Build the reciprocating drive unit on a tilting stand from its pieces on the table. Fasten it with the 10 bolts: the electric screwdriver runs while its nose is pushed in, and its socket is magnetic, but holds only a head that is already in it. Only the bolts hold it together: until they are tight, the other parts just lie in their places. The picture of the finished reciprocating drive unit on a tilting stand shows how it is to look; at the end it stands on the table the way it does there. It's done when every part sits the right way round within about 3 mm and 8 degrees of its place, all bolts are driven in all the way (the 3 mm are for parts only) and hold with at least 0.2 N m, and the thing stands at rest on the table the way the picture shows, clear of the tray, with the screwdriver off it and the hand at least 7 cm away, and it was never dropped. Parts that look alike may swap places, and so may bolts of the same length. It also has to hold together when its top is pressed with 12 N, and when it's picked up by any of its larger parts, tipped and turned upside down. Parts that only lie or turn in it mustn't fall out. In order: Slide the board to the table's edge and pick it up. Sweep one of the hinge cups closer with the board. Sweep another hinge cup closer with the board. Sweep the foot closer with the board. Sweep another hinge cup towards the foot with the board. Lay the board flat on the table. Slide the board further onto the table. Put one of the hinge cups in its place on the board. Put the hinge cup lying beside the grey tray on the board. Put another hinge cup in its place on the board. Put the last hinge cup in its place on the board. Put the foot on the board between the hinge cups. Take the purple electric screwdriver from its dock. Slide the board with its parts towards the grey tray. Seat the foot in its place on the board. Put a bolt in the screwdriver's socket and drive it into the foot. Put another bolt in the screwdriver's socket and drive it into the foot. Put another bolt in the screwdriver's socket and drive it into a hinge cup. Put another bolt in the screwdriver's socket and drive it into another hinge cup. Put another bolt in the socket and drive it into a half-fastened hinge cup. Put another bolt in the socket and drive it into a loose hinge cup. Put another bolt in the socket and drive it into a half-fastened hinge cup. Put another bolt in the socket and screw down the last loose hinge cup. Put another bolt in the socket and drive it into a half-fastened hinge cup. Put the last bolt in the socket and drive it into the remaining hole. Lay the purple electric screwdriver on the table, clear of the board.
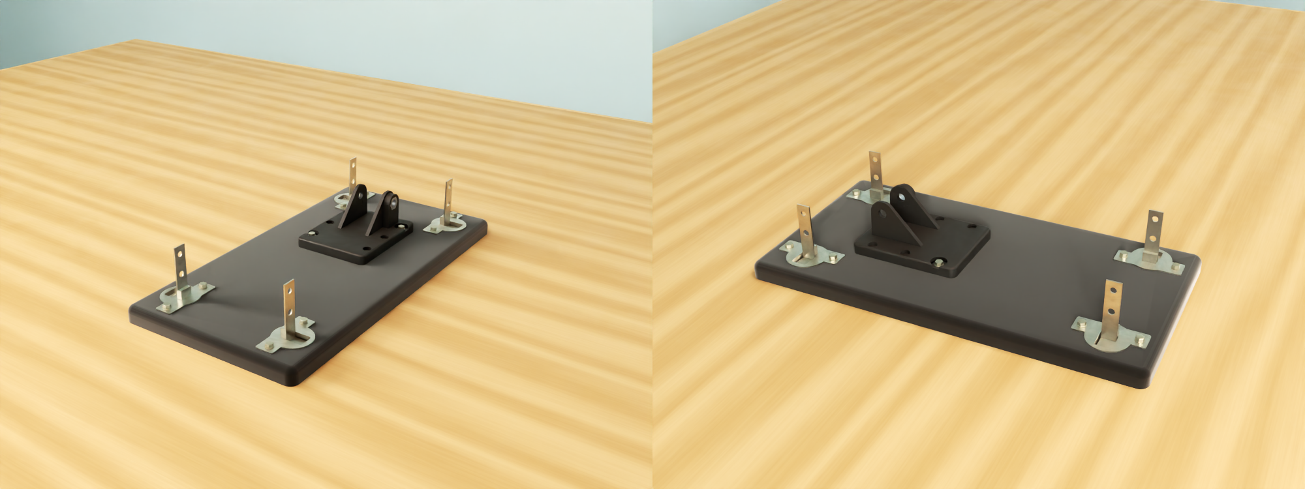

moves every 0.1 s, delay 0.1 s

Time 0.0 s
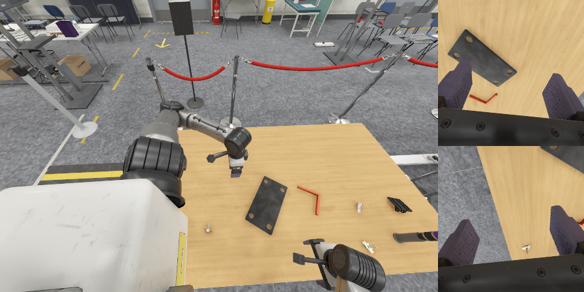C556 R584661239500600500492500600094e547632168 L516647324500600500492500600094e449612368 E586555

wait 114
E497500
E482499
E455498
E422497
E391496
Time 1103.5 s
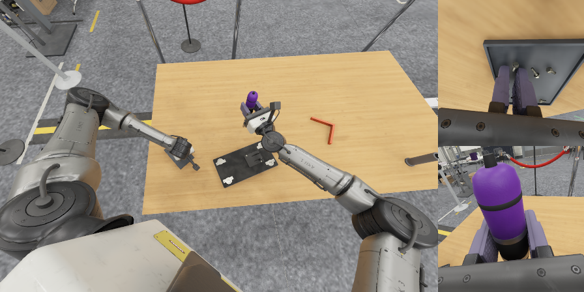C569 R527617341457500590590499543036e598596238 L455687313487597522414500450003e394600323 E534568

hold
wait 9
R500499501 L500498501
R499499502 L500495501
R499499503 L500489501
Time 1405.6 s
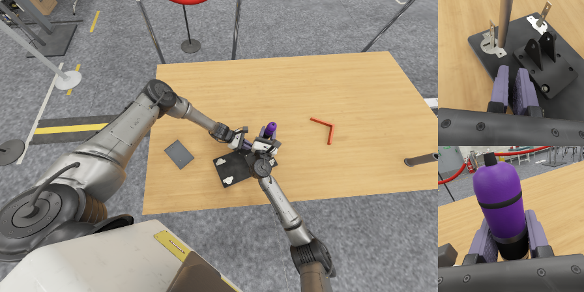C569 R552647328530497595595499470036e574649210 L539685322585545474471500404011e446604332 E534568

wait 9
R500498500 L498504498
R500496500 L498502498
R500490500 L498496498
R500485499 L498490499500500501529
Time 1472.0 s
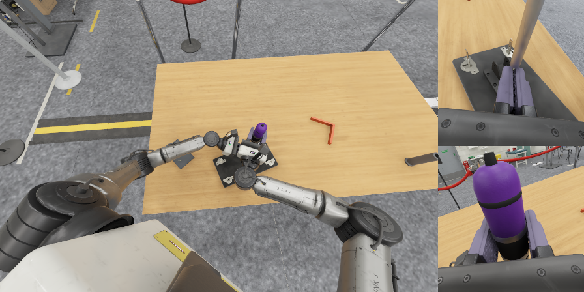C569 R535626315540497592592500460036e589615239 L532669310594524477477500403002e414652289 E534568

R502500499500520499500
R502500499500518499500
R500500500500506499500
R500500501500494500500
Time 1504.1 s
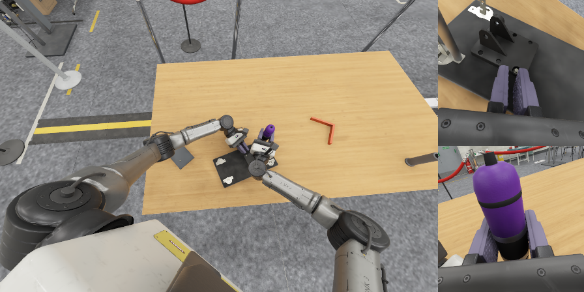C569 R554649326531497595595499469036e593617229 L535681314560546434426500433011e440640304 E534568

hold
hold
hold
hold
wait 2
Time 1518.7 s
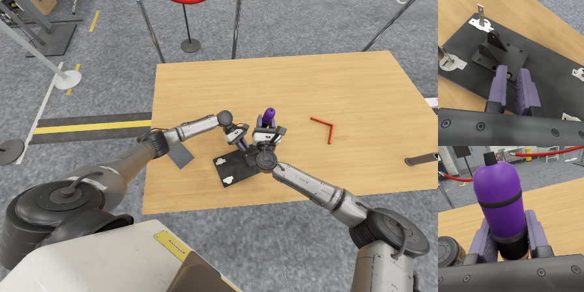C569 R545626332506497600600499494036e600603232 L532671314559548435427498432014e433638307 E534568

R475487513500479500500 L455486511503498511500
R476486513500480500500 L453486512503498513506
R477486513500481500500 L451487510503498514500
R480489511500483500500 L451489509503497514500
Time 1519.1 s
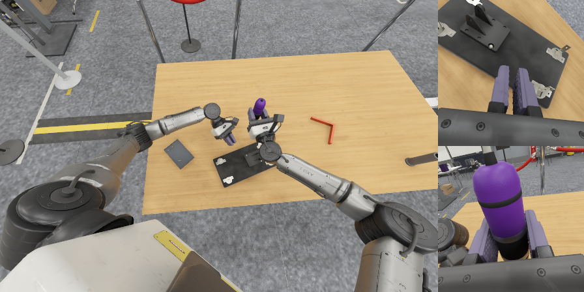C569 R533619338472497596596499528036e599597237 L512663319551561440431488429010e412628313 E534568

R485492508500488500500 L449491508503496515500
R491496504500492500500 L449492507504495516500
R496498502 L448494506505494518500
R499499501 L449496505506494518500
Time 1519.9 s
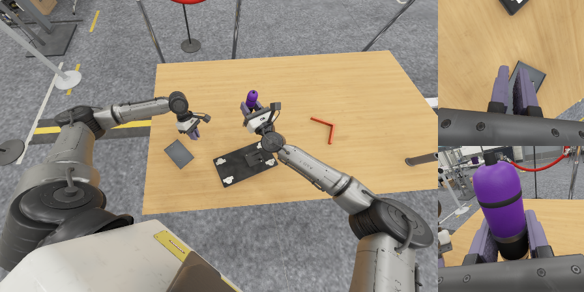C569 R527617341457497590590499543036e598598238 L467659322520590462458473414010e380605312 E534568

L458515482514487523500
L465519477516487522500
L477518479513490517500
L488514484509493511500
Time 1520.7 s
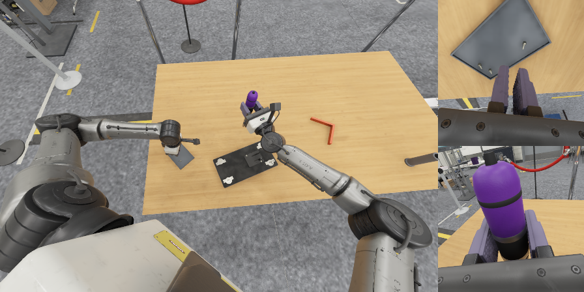C569 R525621343456497590590499544036e596602240 L446675310484598493492492401010e373613304 E534568

L493523486507495507500e504540463
L496522492505497505500
L498517498
L499511501
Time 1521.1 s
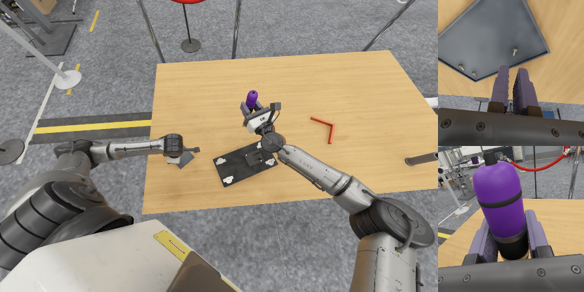C569 R527617341457497590590499543036e598598238 L445681303474597501499501400010e376626289 E534568

L500506501
hold
hold
hold
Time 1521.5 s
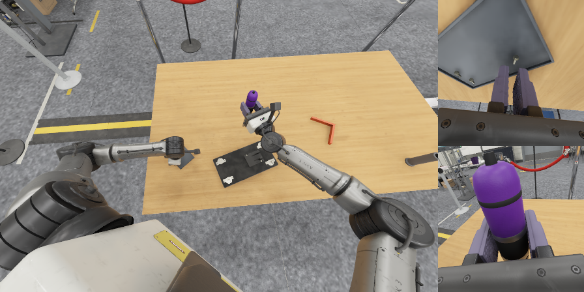C569 R527617341457497590590499543036e598598238 L445684304474597501499501400010e377627289 E534568

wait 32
L500501500
L499503500500499500500
L498505499
L498505499500499500500
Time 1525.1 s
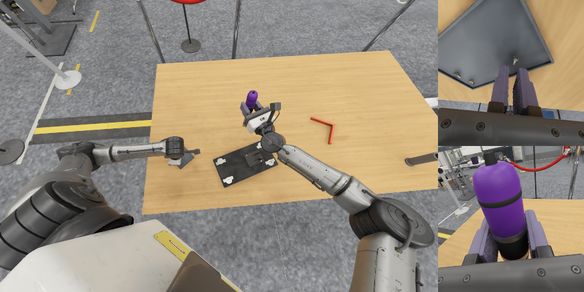C569 R527617341457497590590499543036e598598238 L445684304474597501499501400010e376627289 E534568

L499505499
L500505500
L500505500
L499504500
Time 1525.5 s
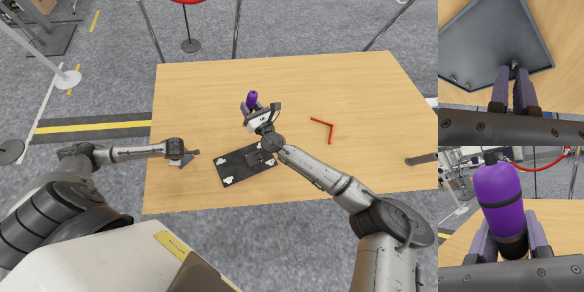C569 R527617341457497590590499543036e598598238 L444687303474597501500501400010e376627288 E534568

L499503500
L500500500
hold
hold
L500500501
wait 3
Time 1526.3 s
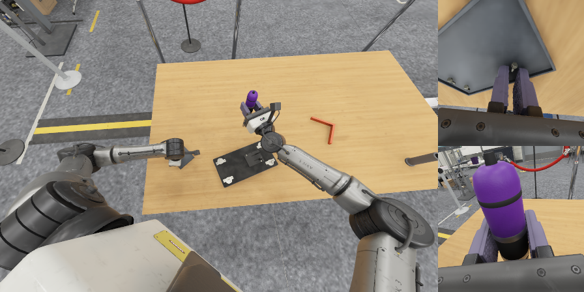C569 R527617341457497590590499543036e598598238 L444687303474597500500501400010e376627288 E534568

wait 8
L500500500500500501490
hold
hold
hold
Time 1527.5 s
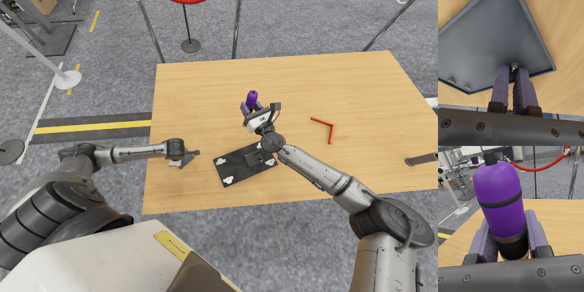C569 R527617341457497590590499543036e598598238 L444687303474596500500501400010e377628288 E534568

hold
L500500501
hold
hold
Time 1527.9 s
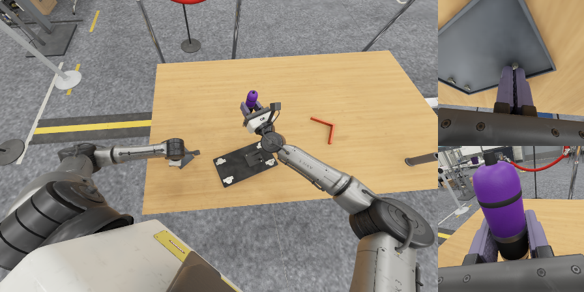C569 R527617341457497590590499543036e598598238 L444687303474596501500501400002e377628288 E534568

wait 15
R500499501 L500498501
L501495501
R500499502 L501489500
L502484500499500499500
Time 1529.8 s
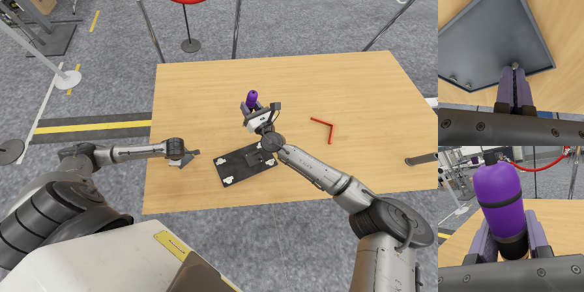C569 R527617341457497590590499543036e597598238 L445685303474596501500501400002e376627288 E534568

L505480503497501498500
L512480507495503496500
L523483512491507492500
L532488516488510489500
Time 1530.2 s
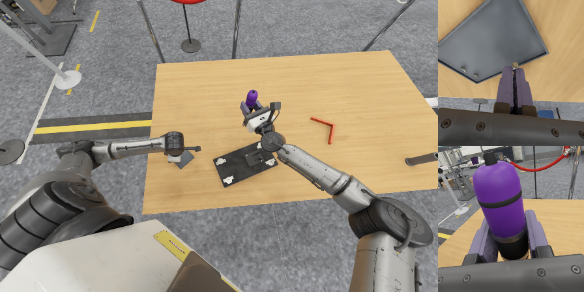C569 R527617342457497590590499543036e597598238 L448678305478597496497495400002e377626290 E534568

L539494520485511486500
L544497522484512484500
L547497525484513482500
L547496525485513481500
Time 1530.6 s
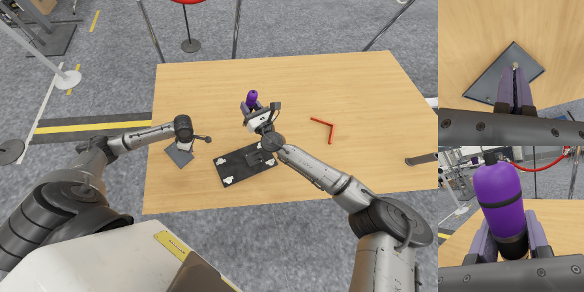C569 R527617342457497590590499543036e597598238 L465675314496597476476475406002e388630296 E534568

L545495525486512480500
L545495524487511480500
L545495523489511479500
L545495523490511478500
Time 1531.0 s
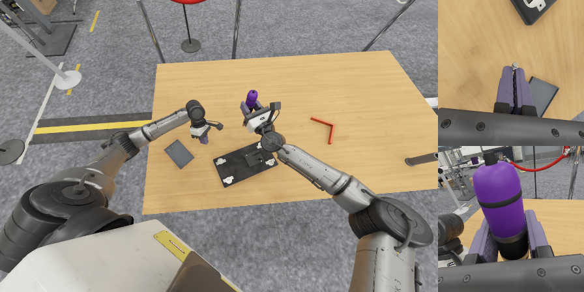C569 R527617342457497590590499543036e597598238 L485673324517587454451467419002e405635302 E534568

L544495523490510477500
L544495524491509476500
L545494524492508476500
L545493524492507476500
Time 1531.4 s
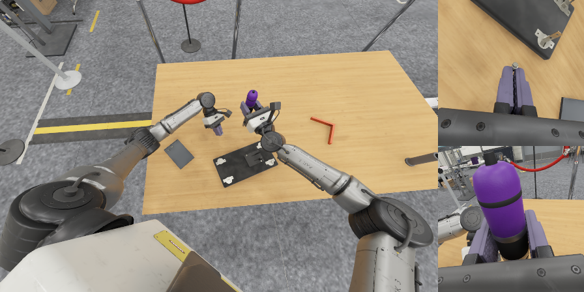C569 R527617342457497590590499543036e597598238 L504670334537569438430477432002e424637307 E534568

L543493522493506477500
L539493516495504480500
L532494507497503485500
L524496499498502491500
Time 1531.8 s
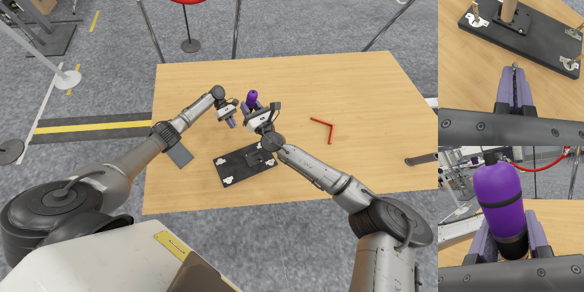C569 R527617342457497590590499543036e597598238 L523667342551546428420497441002e450630312 E534568

L517497492499501496500
L511498489
L506498491
L503499495500499500500
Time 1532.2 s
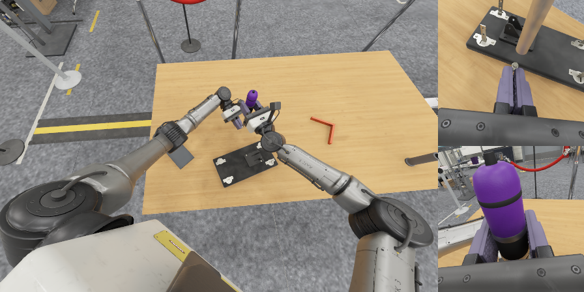C569 R527617341457497590590499543036e597598238 L529666339552544427419499441002e453631311 E534568

hold
L500500500
L500500500
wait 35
R500500500
R500503500
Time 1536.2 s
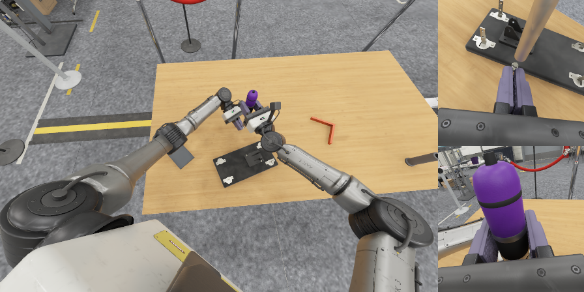C569 R527617342457497590590499543036e597598238 L529666338553544427419499441002e453632310 E534568

R500505500
R500505499
R500505499
R501505499
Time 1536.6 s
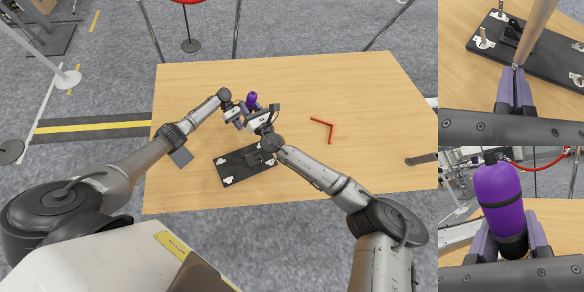C569 R527619341457497590590499543036e597600238 L529666338553544427419499441002e453632310 E534568

R501505500
R501504500
R501503500
R501502500
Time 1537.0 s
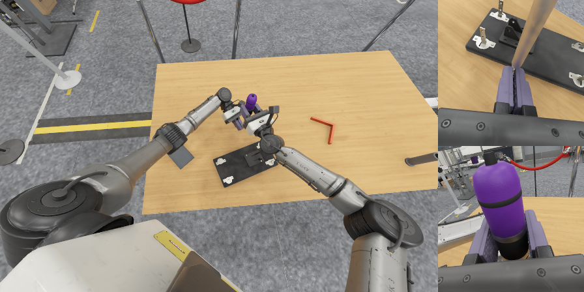C569 R527621341457497590590499543036e597602237 L529666338553544427419499441002e453632310 E534568

R500502501
R500502500
R500499500
hold
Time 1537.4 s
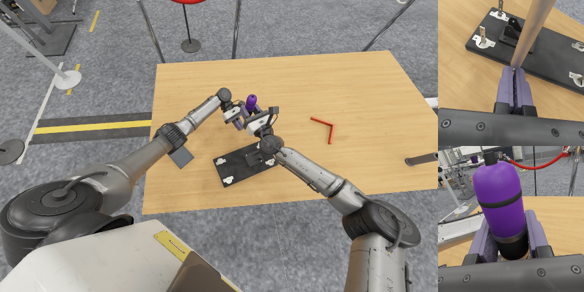C569 R528622341457497590590499543036e596603237 L529666338553544427419499441002e453632310 E534568

hold
hold
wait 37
R500500501500503500500
R501500501500510500500
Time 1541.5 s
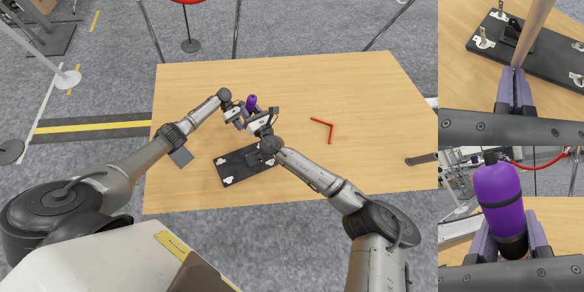C569 R528622341457497590590499543036e596602237 L529666338553544427419499441002e453632310 E534568

R502500502500517500500
R502500502500519500500
R504501502500519501500
R504500501500520501500
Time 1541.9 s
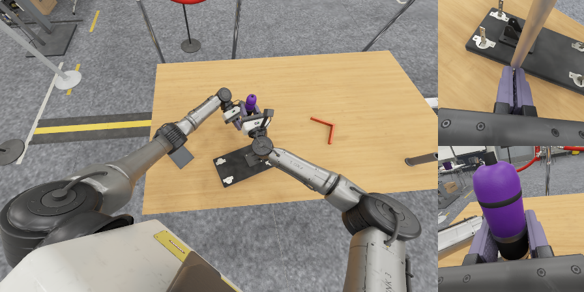C569 R529622342483498599599499517036e593600241 L529666338553544427419499441002e453632310 E534568

R503500501500520500500
R503500500501519500500
R504500500501519501500
R503501501500520500500
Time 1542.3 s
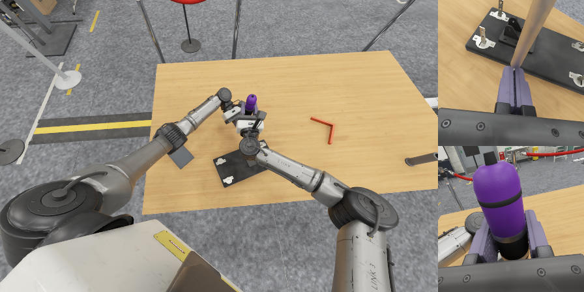C569 R531622342512497599599500488036e587604245 L529666338553544427419499441000e453632310 E534568

R503500500500520500500
R503500500500519500500
R503500499500519500500
R503499499500519500500
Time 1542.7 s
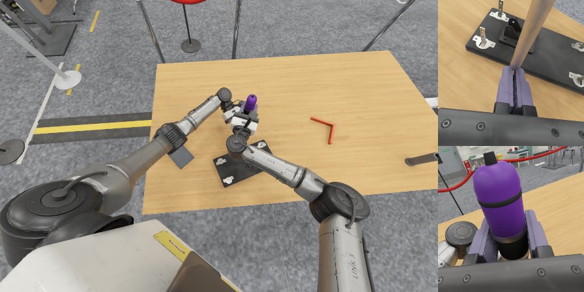C569 R532622342541498591591499459036e577609249 L529665338553544427419499441000e453632310 E534568

R502500498501519500500
R503499498501519500500
R502500500500514500500
R500500501500502500500
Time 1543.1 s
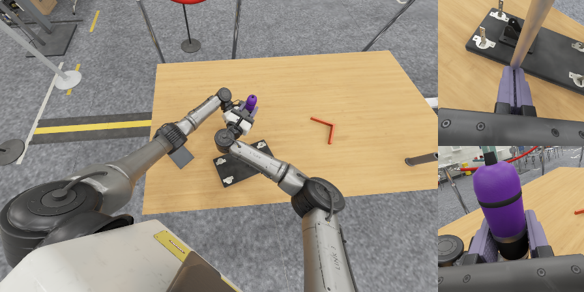C569 R533622341561497579579499439036e569612252 L529666338553544427419499441001e453632310 E534568

R499500501501492500500
R499500500501490500500
R499500501500492500500
hold
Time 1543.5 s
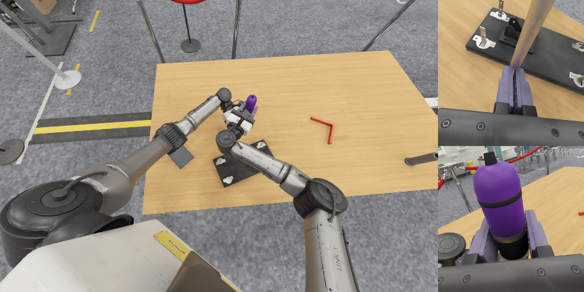C569 R533623341554497584584499446036e571612251 L529666338553544427419499441001e453632310 E534568

hold
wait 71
L500500500500500500514
L500500500500500500509
hold
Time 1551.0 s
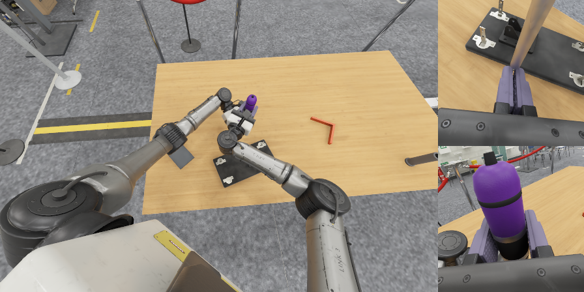C569 R532623341553498585585499447036e572612251 L529666338553544428419499441002e453632310 E534568

hold
hold
hold
hold
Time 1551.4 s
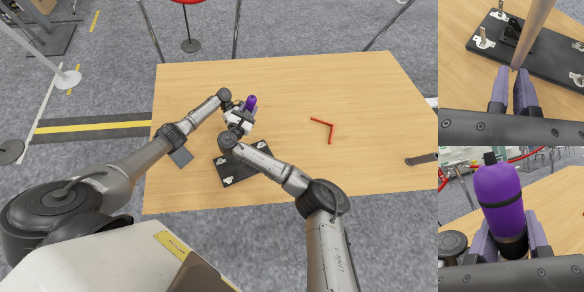C569 R532623341553497585585499447036e572612251 L529666338553544427419499441011e453632310 E534568

hold
hold
hold
hold
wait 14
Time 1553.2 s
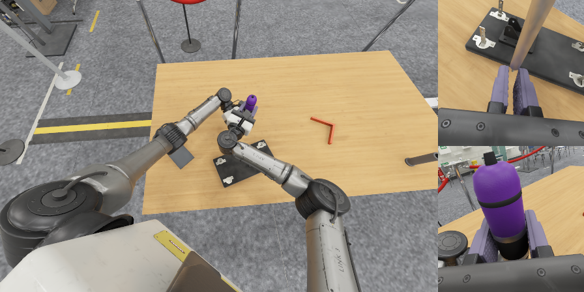C569 R532623341553497585585499447036e572612251 L529666338553544427419499441011e453632310 E534568

hold
hold
hold
hold
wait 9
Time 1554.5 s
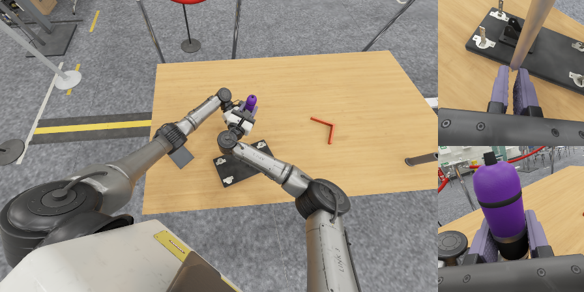C569 R532623341553497585585499447036e572612251 L529666338553544427419499441011e453632310 E534568

hold
hold
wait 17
L500500501
R500498500 L499501502
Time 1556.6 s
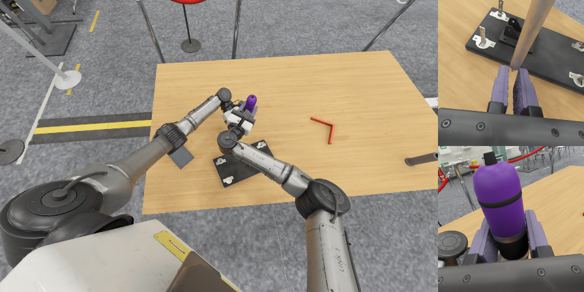C569 R532623341553497585585499447036e572612251 L529666338553544427419499441011e453632310 E534568

R499496499500499500500 L496501505
R498494498500498500500 L494502509
R495495494500496500500 L492502510
R491497486501493500500 L490502506
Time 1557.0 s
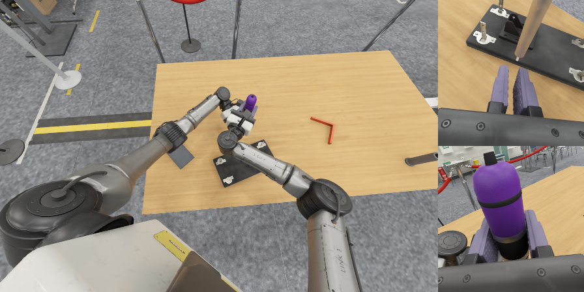C569 R532621340551498586586499449036e572611251 L527667341553544427419499441011e453631311 E534568

R485502478501490500500 L490503495500501500500
R480506473500487500500 L492503480501502500500
R477508470500485500500 L496503466501503501500
R476508468500484500500 L498503456501503501500
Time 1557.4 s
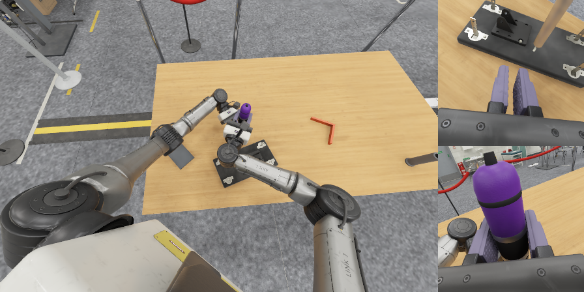C569 R524623331536497593593499464036e577612247 L523667336551545427418500442011e449634310 E534568

R476509468500484500500e514502489 L500503453
R477510469500484500500 L500506456500502500500
R478510470501484500500 L500511466500503500500
R479510472501486500500 L500516478
